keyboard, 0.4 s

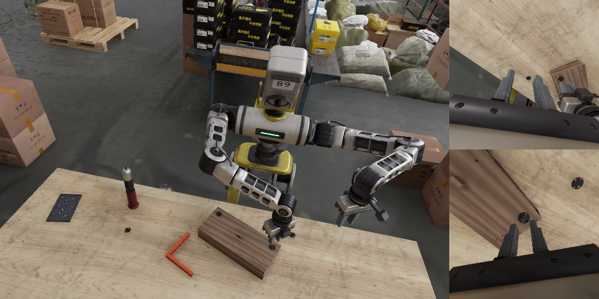R 257 963 622, 0 100 2, 89 -1 45, 22. L 464 796 593, 0 100 0, -96 0 -28, 34. Base. Camera 1077, 5 65 76, 100 -7 0

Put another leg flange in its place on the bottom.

R> a21 r18 w5 e4 L> a12 f25 w16 e11
